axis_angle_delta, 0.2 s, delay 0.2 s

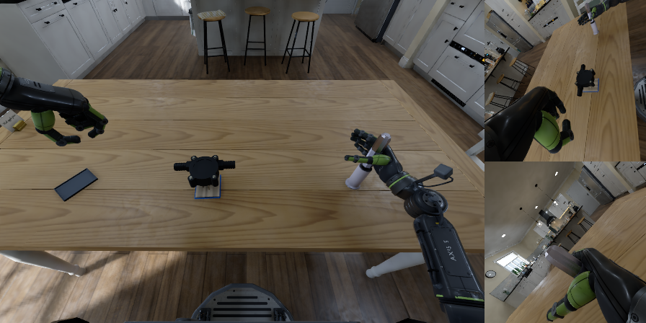R 515 -334 162, 51 86 0, 86 -51 4, 96, tips 15 -12 123, 21 106 124, 4 106 125, -12 106 122, -28 103 103. L 401 332 291, -2 7 -100, -65 76 7, 5, tips 17 -33 107, 18 -62 108, 6 -43 74, -10 -40 66, -21 -39 60. Base. Head 0 50. Camera 98 0 581, 64 0 -77, 0 -100 0

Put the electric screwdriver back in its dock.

right position: -1.5 -2.6 0.0; thumb: 0.0 0.0 0.0; index: 0.0 0.0 0.0; middle: 0.0 0.1 0.0; ring: 0.0 0.1 0.0; little: 0.0 0.1 0.0
left position: 0.0 0.0 0.0; rotation: -0.95 0.25 -0.19 0.1; thumb: 0.1 0.0 0.0; index: 0.0 0.0 0.0; middle: 0.0 0.0 0.0; ring: 0.0 0.0 0.0; little: 0.0 0.0 0.0
base: 0.0 0.0 0.0
